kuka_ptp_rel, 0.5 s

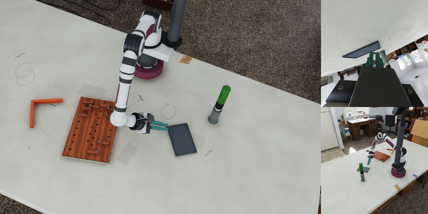R joints -8 61 88 -106 -89 -97, 319 221 49, -51 66 -56, -86 -32 41, 6. Camera 1062 356 1255, -56 -13 -82, -37 92 11

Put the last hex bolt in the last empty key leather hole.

PTP_REL {A1 9.73, A2 -3.17, A3 11.61, A4 7.36, A5 5.63, A6 13.67}
GRIP(0.0)
